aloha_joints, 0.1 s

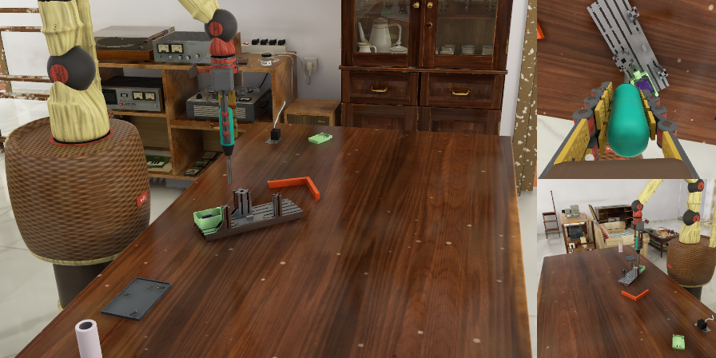R joints -1 -4 34 107 -1 43 -13, 482 1 260, 0 -1 -100, 25 -97 1, 36. Torso joints 247. Base. Camera 1083 -1502 809, -29 87 -39, 95 29 -4
[-0.010, -0.063, 0.594, 1.859, -0.025, 0.749, -0.228, 0.27, 0.247, 0.000, 0.000, 0.000]

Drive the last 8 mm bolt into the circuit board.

[0.031, -0.097, 0.606, 1.900, -0.025, 0.734, 0.037, 0.00, 0.247, 0.000, 0.000, 0.000]
